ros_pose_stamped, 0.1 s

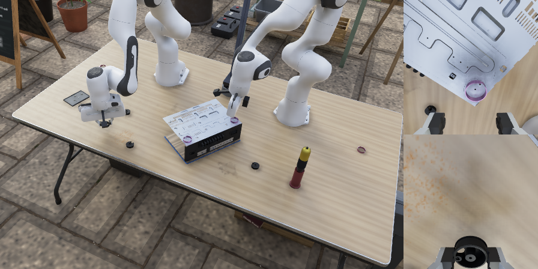R 579 -416 47, 0 3 -100, 64 -77 -2, 34. L 353 140 178, 0 -6 -100, -99 -10 1, 56. Camera 1611 505 1215, -68 -28 -68, -42 91 5
right_pose: {position: {x: 0.5789, y: -0.4156, z: 0.0474}, orientation: {x: -0.941, y: -0.339, z: -0.003, w: 0.014}}
right_gripper: {position: 0.0338}
left_pose: {position: {x: 0.3531, y: 0.1403, z: 0.1781}, orientation: {x: 0.742, y: -0.670, z: 0.019, w: 0.021}}
left_gripper: {position: 0.0562}

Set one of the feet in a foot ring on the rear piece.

right_pose: {position: {x: 0.5807, y: -0.3853, z: 0.0872}, orientation: {x: -0.948, y: -0.304, z: -0.026, w: 0.090}}
right_gripper: {position: 0.0279}
left_pose: {position: {x: 0.3794, y: 0.1327, z: 0.1958}, orientation: {x: 0.732, y: -0.672, z: 0.075, w: 0.088}}
